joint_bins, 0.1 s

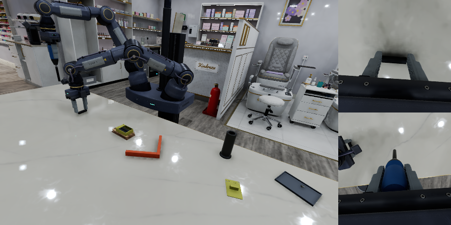R joints -1 24 -19 62 -12 89 -12, 502 -390 1042, 0 0 -100, -6 -100 0, 37. L joints -38 80 6 44 -23 72 -36, 515 -189 782, 0 2 -100, -100 -8 0, 48. Torso joints 430. Base. Camera 979 635 1192, -79 -44 -43, -52 85 8

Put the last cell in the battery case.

128 128 128 128 128 128 128 0 128 124 128 129 129 130 128 98 128 128 128 128
